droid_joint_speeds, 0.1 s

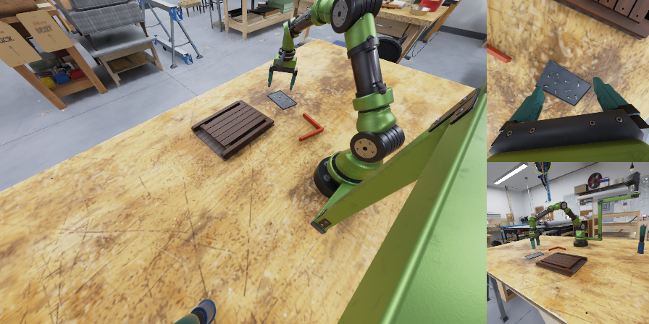R joints 13 40 -17 79 -8 75 7, 457 -207 103, 0 1 -100, 87 50 0, 94. Camera 32 450 536, 41 -40 -82, -69 -72 0

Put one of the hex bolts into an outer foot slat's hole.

[0.02, 0.06, 0.01, -0.08, 0.00, 0.02, -0.01, 0.00]
